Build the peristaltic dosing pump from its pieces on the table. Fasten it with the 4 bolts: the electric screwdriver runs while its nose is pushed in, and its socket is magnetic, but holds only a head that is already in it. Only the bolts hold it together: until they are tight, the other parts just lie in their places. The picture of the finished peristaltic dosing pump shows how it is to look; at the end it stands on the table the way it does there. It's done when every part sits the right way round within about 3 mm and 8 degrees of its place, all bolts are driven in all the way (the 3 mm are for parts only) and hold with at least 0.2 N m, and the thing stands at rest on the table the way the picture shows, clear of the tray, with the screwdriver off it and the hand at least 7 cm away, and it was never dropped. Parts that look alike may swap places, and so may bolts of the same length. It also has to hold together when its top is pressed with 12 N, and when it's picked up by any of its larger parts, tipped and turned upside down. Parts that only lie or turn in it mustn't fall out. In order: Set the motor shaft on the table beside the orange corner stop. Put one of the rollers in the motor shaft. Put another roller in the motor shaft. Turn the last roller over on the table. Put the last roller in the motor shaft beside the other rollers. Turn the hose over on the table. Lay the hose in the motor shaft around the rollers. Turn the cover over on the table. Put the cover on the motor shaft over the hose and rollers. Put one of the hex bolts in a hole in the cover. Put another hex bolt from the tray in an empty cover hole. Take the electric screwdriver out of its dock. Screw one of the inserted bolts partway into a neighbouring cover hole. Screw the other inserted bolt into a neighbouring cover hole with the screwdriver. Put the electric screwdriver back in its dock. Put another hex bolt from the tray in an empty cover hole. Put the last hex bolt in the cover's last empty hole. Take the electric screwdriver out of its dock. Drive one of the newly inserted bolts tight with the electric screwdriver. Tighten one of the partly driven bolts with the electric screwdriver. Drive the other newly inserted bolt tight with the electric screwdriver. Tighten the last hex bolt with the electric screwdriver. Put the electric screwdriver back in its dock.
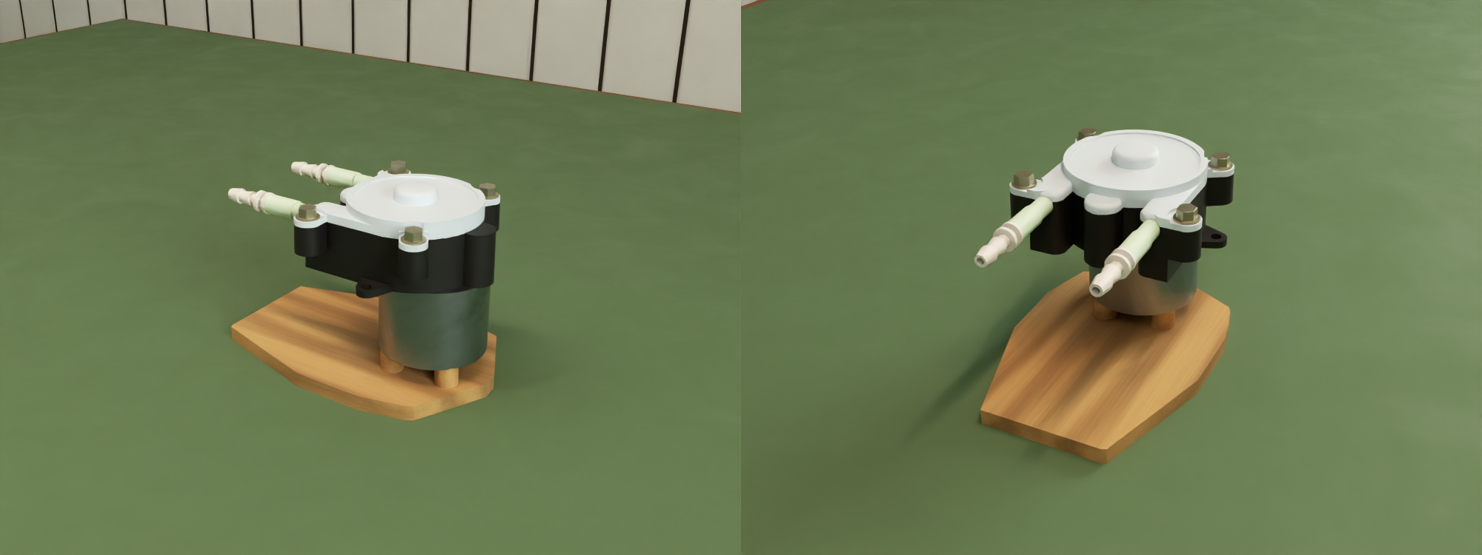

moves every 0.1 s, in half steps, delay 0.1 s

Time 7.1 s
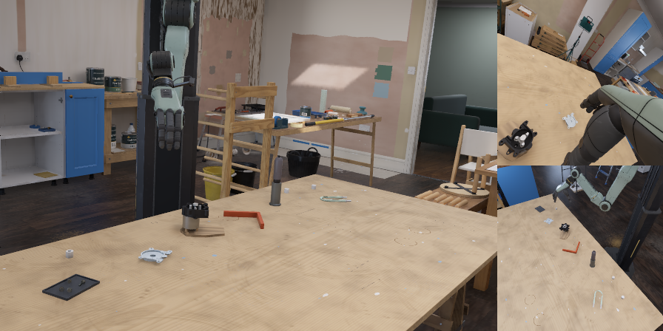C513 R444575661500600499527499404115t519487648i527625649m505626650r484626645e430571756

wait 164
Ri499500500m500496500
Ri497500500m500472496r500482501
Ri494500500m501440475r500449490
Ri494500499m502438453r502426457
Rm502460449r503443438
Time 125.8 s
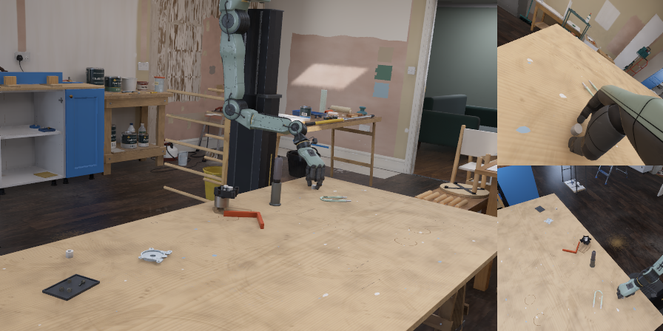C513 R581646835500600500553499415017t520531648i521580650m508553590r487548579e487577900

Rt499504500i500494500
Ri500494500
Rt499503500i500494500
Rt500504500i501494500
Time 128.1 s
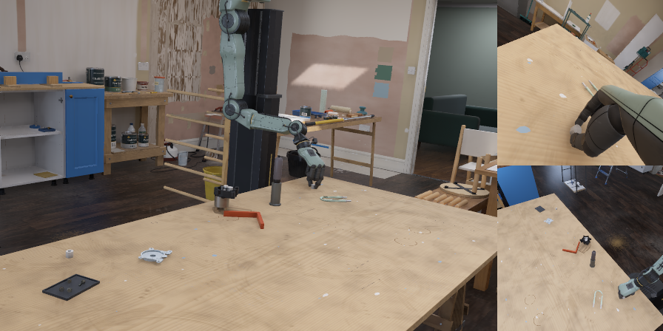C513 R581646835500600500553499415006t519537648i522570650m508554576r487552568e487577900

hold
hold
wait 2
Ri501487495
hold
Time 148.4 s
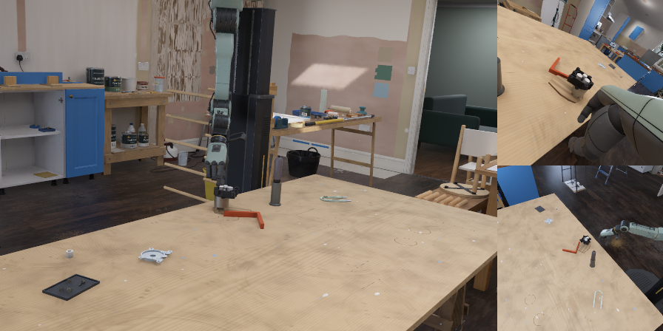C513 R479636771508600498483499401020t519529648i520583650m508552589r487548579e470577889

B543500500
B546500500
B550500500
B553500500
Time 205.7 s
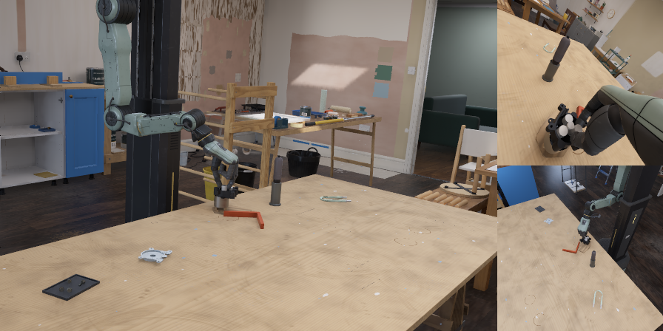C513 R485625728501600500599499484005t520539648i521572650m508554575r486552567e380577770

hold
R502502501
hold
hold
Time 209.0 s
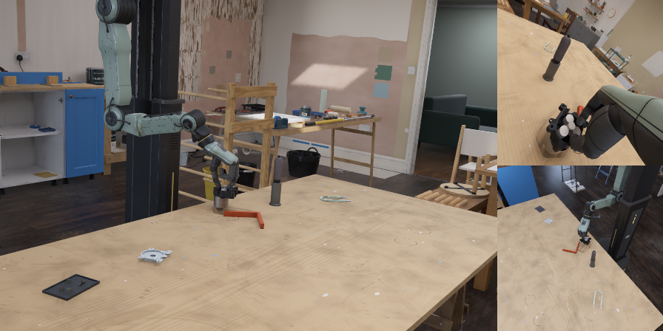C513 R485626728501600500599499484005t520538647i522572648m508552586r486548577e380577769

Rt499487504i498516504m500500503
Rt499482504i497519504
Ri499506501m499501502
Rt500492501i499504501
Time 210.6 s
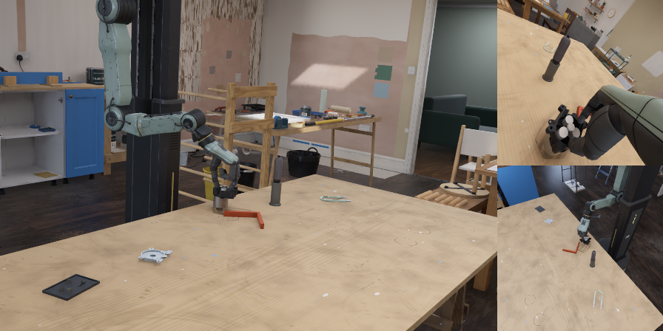C513 R485625728501600500599499484019t519529649i520581650m508553590r486548580e380577769

R500506500i500500501
hold
Rt501502500
hold
Rt501503500i500501500
hold
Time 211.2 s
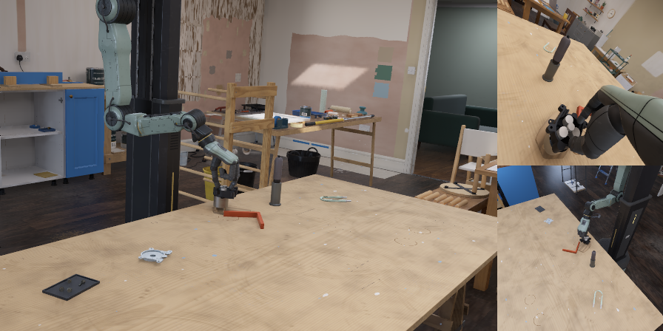C513 R485625728501600500599499484017t519531649i520581650m508553590r486548580e380577769

Rt500502499i499501499
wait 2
R500500500
R500482500
R502476501
R500472500t500499501i500500501
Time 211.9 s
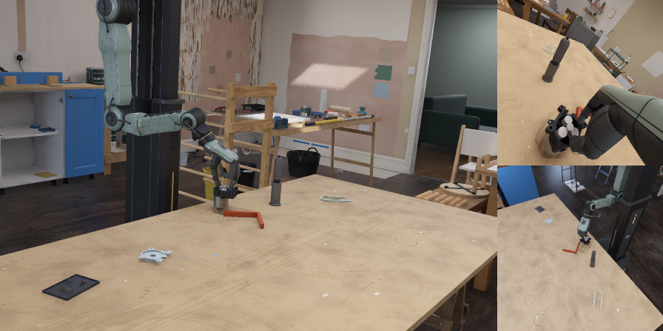C513 R485623728501600500599499484016t519532648i520581650m507553590r486548580e380577769

R500472500
R500484500
hold
hold
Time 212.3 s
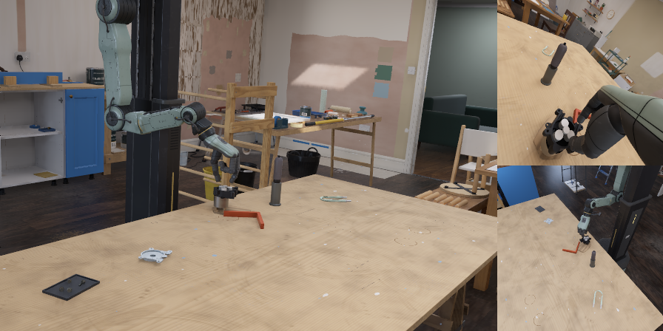C513 R485619728501600500599499484017t519531649i520582651m508553590r486548580e380577769

hold
Ri500501500
Rt500493501i499508501
Rt500479502i499523502
Rt500469501i499532500
Rt501467498i500531497
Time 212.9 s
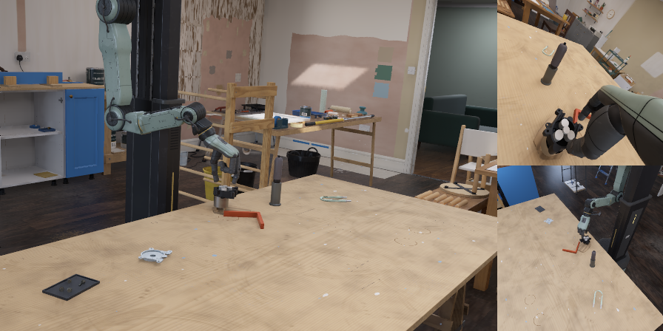C513 R485619728501600500599499484037t519519651i519597653m507553590r486548580e380577769

Rt500475497i500521496
Rt500485497i500512497
hold
hold
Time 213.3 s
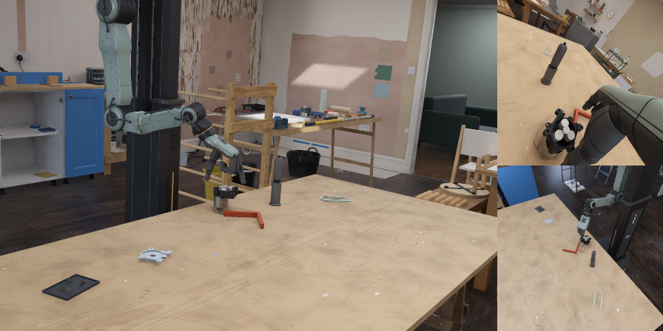C513 R485619728501600500599499484083t519487648i519625648m507553590r486548580e380577769

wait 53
R501498498500502500500t500502501i500497501
R503494491500508500500t500505501i500494502
R509488482498514499500t500509501i500491502
R510486474498520499500t500511501i500490501
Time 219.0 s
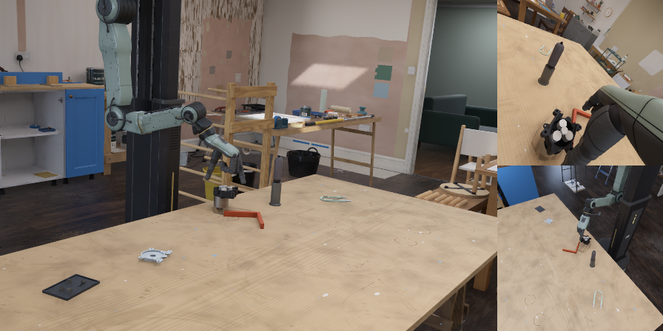C513 R486618727501600500598499479079t519490648i519621650m507553590r486548580e381577769

R512484468500526500500t500509500i500490500
R513482464500528500500t500506500i500490499
R514484462500530500500t500504499i500490500
R515486461500530500500t500503498i500490495
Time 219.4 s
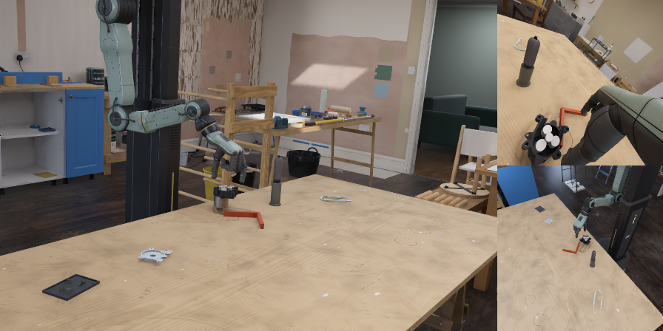C513 R489614719501600499592499461059t519502650i519607650m507553590r486548580e384576767

R515488461499530502500t500506499i500490490
R515488461497530501500t500508499i501490485
R515492461498530499500t500509496i502491485
R515494461498530499500t501510488i503491490
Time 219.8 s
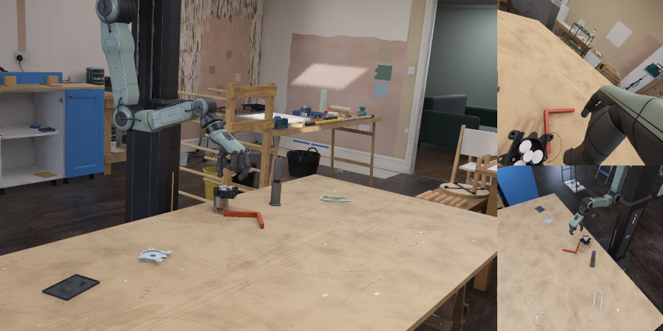C513 R492612711501600499580499440045t519509648i520593637m507553590r486548580e390575764

R515496461499530502500t502511482i502491495
R516496463499530502500t502510484i501490499
R518498464498530499500t501509491i501489500
R515500465498530499500t501509497i501490500
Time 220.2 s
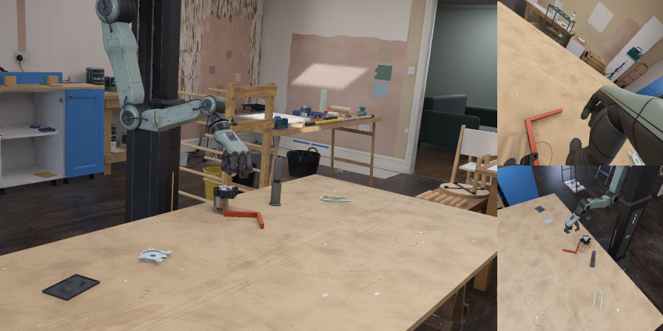C513 R495611702500600500564499423025t522523630i523581630m507553590r486548580e397573761

R513500464498530499500t501509499i501495500
R512502462500530500500i500497500
R512506462499530502500t500506500
R515508461497530501500t500507500
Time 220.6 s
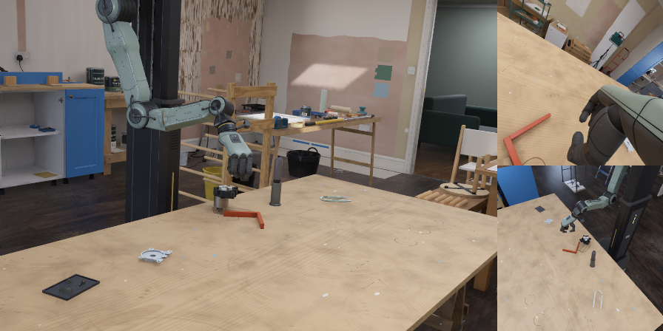C513 R498612694501600500545499410012t523533629i524574631m507553590r486548580e404571757

R516510463498530499500t500500499i501496499m500500499r500500499
R515512465500530500500t500505497i501492496m501500497r500500497
R513512466500528500500t501510495i503487494m501500496r500500496
R510510472498522499500t501513495i502488494m500500496
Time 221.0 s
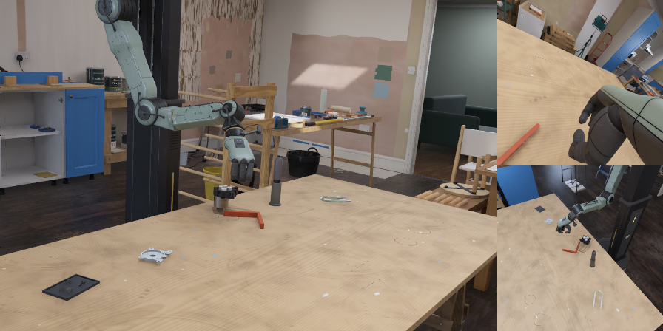C513 R502614686500600500523500403004t523538627i525569628m508553588r486548578e413567753

R508508479497516501500t500496502i499507503m500499500r500500499
Rt499495504m500500504r500500504
R501500498500502500500m500499504r500500504
Rm500500503
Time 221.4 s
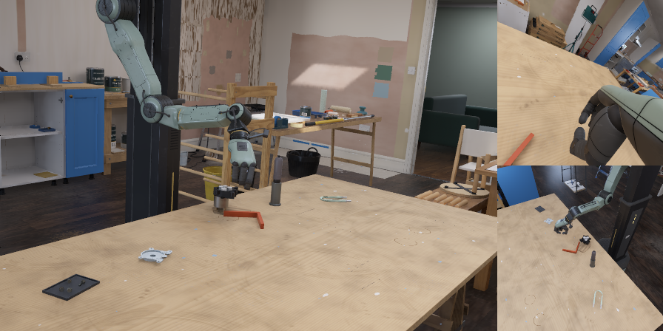C513 R503616682500600499513499401003t523540628i524571630m508552588r486548578e418564750

hold
hold
B496500500
B490500500
R501500503 B484500500
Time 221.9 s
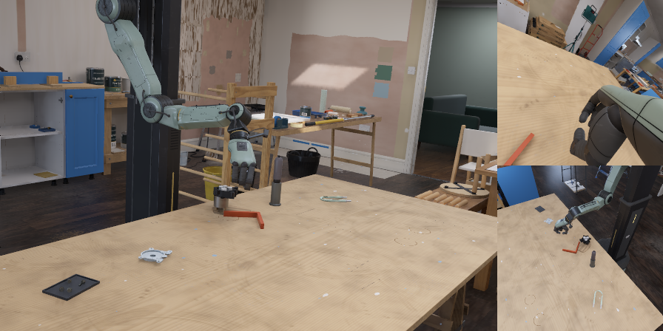C513 R504616683500600499513499401004t522540628i524573630m508552590r486548580e419564751

B478500500
B472500501
R501500503 B467500501
B462500501
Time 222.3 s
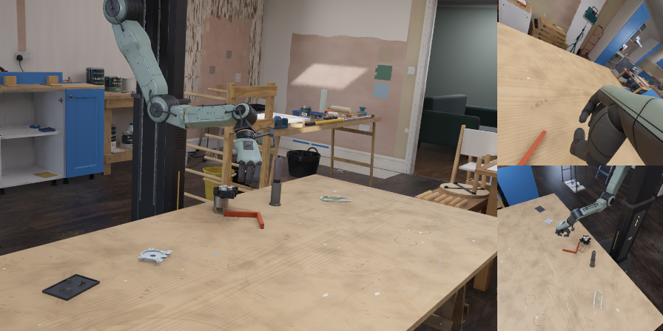C513 R510616690500600499513499401004t522540628i524573630m508552590r486548580e425564758

B457500500
B453500501
B449500501
B445500501
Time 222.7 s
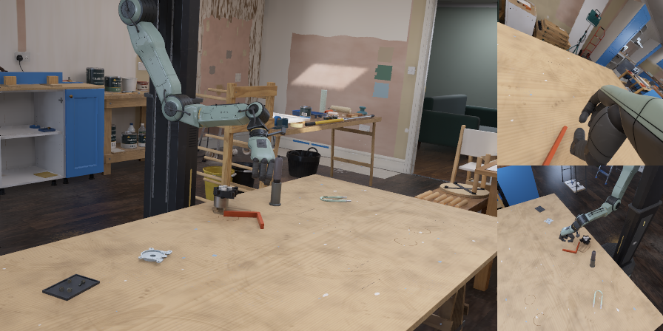C513 R522616705500600499513499401004t522540628i524573630m508552590r486548580e437564773

B442500501
R501500503 B440500501
B438500501
B437500501
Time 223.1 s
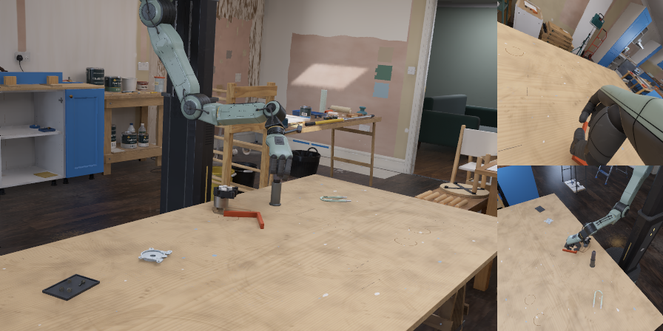C513 R538616725500600499514499401004t522540628i524573630m508552590r486548580e453564792

B436500501
B435500501
B436500502
R502500501 B437500502
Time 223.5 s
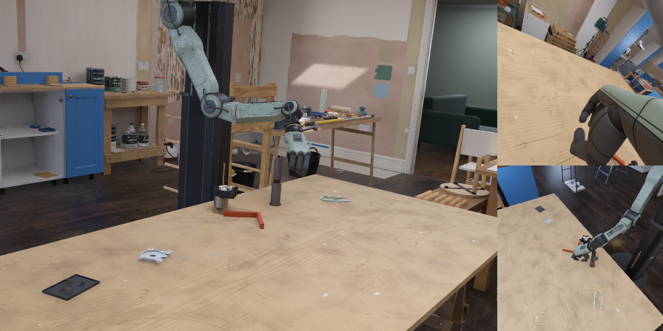C513 R557616747500600499514499401004t522540628i524573630m508552590r486548580e471564814

B438500501
R498498499 B440500501
B444500501
R498500499 B447500501
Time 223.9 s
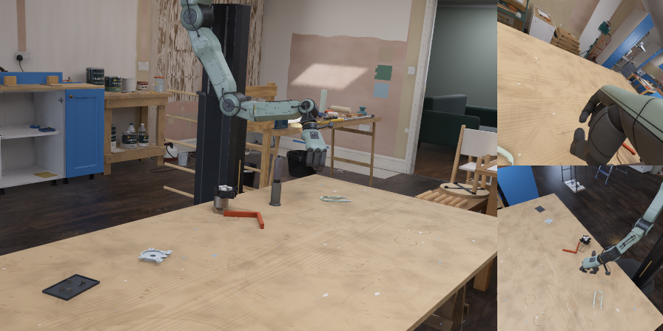C513 R575616769500600499514499401004t522540628i524573630m508552590r486548580e489564836

B450500501
B454500501
B459500501
B464500501
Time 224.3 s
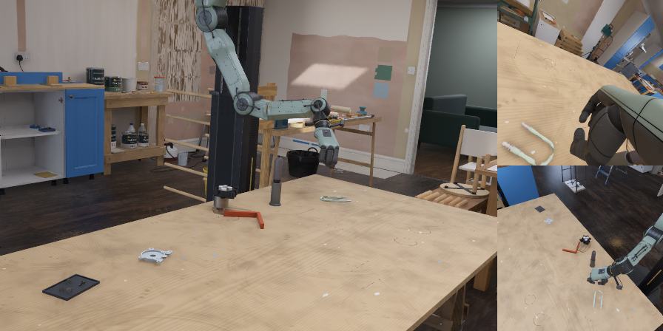C513 R589616787500600499515499401004t522540628i524573630m508552590r486548580e503564853

B469500501
R497500497 B474500500
R497500497 B480500500
B486500500
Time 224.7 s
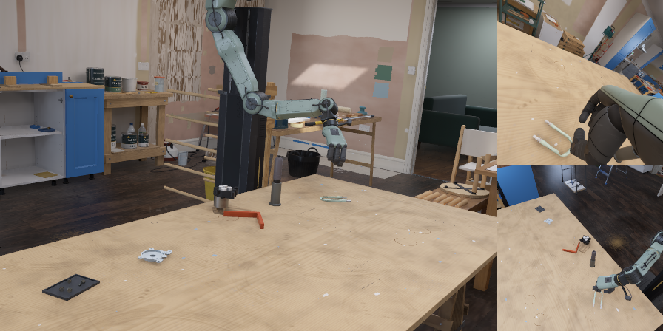C513 R598616798500600499515499401004t522540628i524573630m508552590r486548580e512564864

B492500500
hold
hold
hold
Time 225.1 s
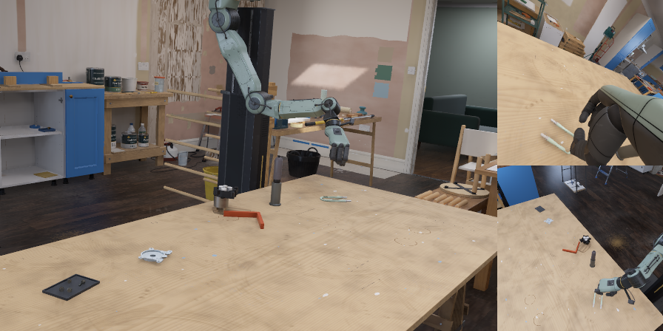C513 R600616801500600499515499401004t522540628i524573630m508552590r486548580e514564867

hold
hold
hold
hold
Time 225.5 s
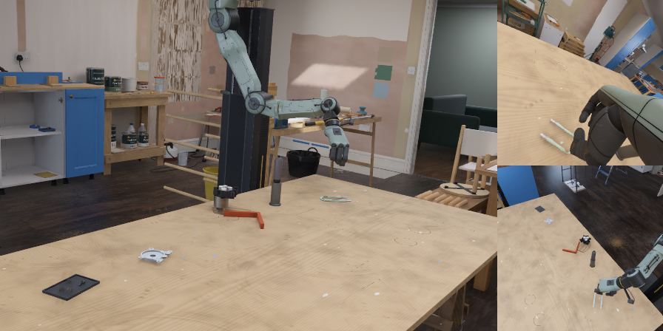C513 R600616801500600499515499401004t522540628i524573630m508552590r486548580e514564867

hold
hold
hold
R500502500
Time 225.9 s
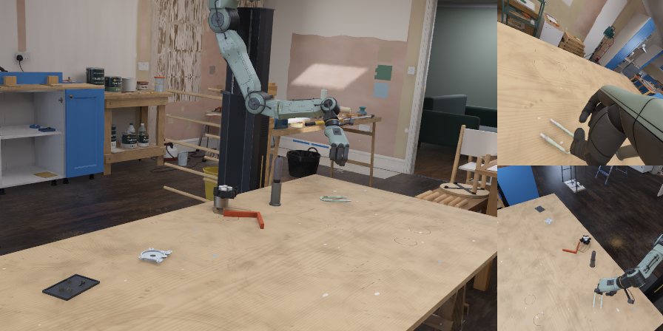C513 R600616801500600499515499401004t522540628i524573630m508552590r486548580e514564867

R500508500e500508500
R500516500e500518500
R500514500
hold
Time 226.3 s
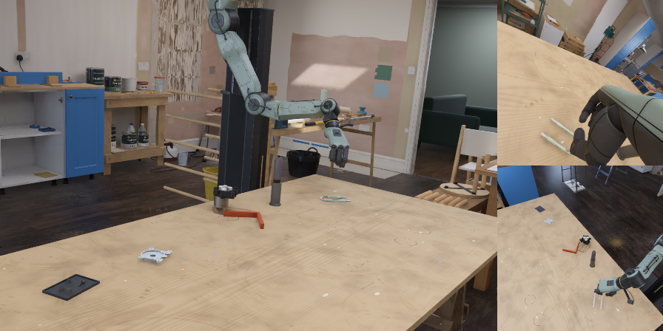C513 R600618801500600499515499401004t522540628i524573630m508552590r486548580e514565867

R500500500
hold
hold
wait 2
R499514502
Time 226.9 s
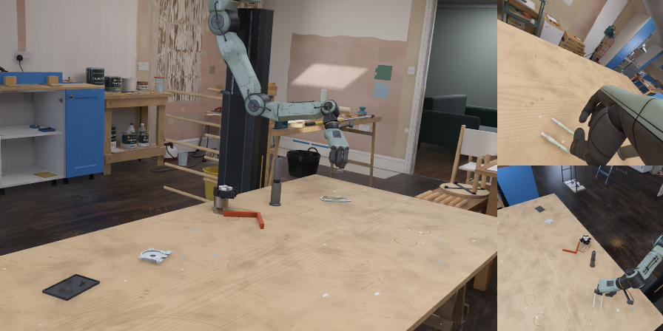C513 R600619801500600499515499401004t522540628i524573630m508552590r486548580e514566867

R499532502
R497552501
R494566498
R494572500
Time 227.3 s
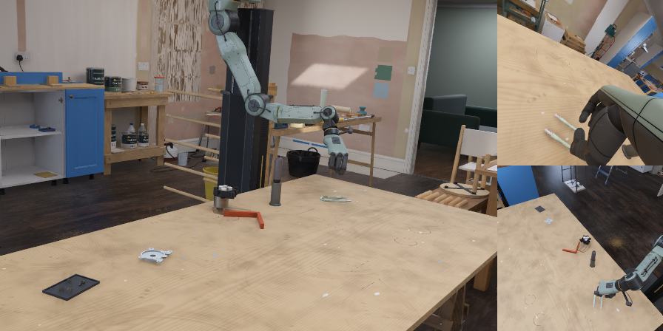C513 R600627801500600499515499401004t522540628i524573630m508552590r486548580e514566867

R497570503
R499556504
R497540501
R497522501
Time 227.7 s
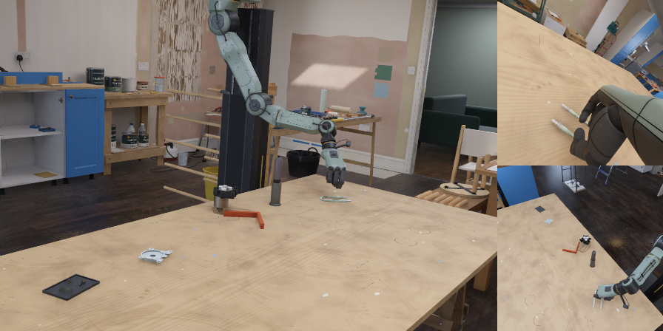C513 R599641801500600499515499401004t522540628i524573630m508552590r486548580e515565867

R497508501
R499502502501500498500
R500500500
hold
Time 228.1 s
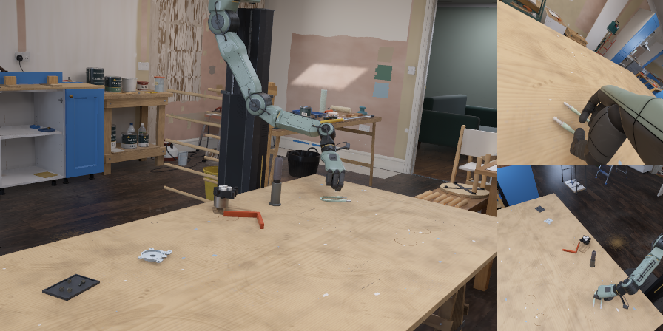C513 R599643801500600499515499401004t522540628i524573630m508552590r486548580e515565867

hold
hold
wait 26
R502504501
R511518500
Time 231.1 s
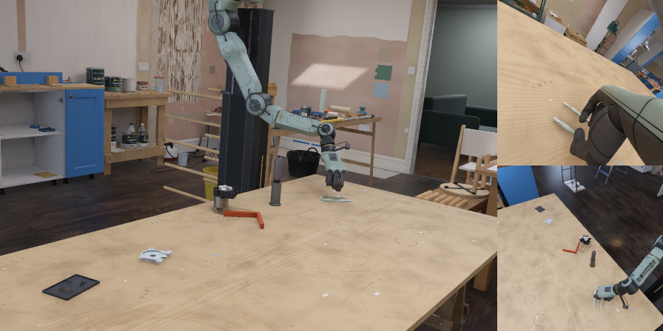C513 R599643801500600499515499401004t522540628i524573630m508552590r486548580e515565867

R517528500
R515532499
R507528498
R502514501
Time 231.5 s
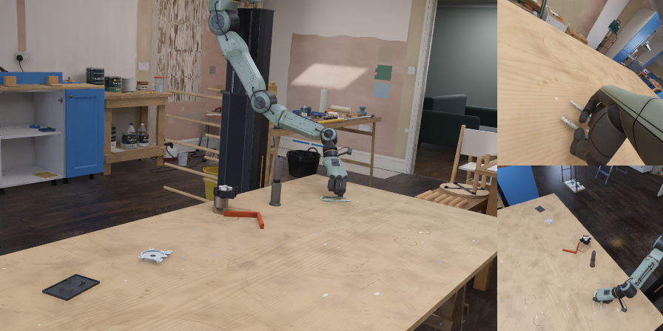C513 R602650801500600499515499401004t522540628i524573630m508552590r486548580e520562865

hold
hold
R500500500
hold
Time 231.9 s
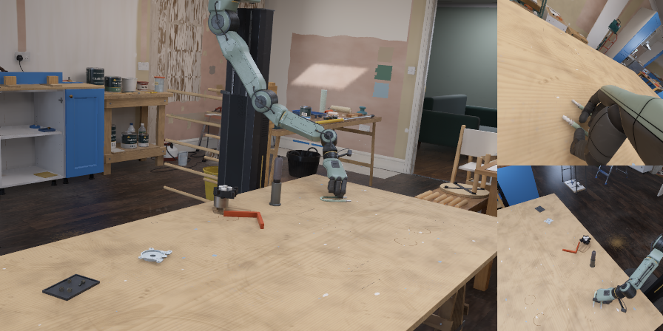C513 R602651801500600499515499401004t522540628i524573630m508552590r486548580e521561864

hold
R500500500
R500502500
hold
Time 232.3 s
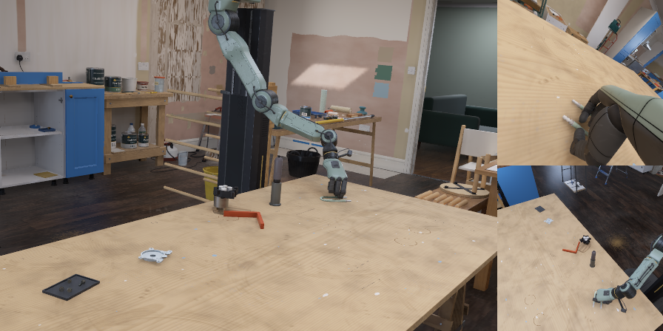C513 R602651801500600499515499401004t522540628i524573630m508552590r486548580e521561864

R500502500
R502504501
hold
R501502498
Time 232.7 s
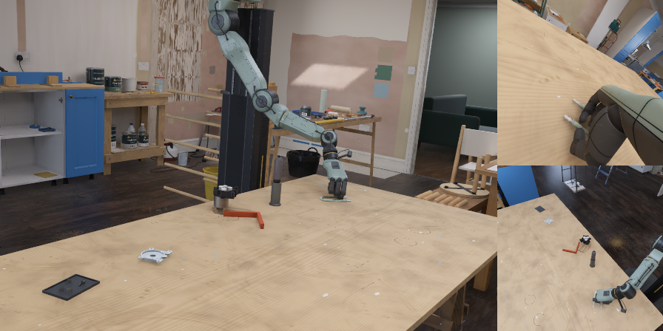C513 R603652801500600499515499401004t522540628i524573630m508552590r486548580e522560864

R500504500
R500504500
hold
R498502499
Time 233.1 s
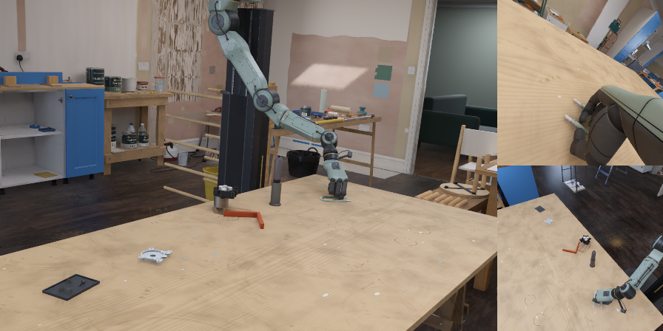C513 R603652801501600499515499401004t522540628i524573630m508552590r486548580e523560864

R498504499i499500501
hold
R500500500
hold
Ri499501501
hold
Ri499502501
hold
Rt500502500i500499501
Rt500505500i500496500
R498500499i501495500
Rt500504500i501495500
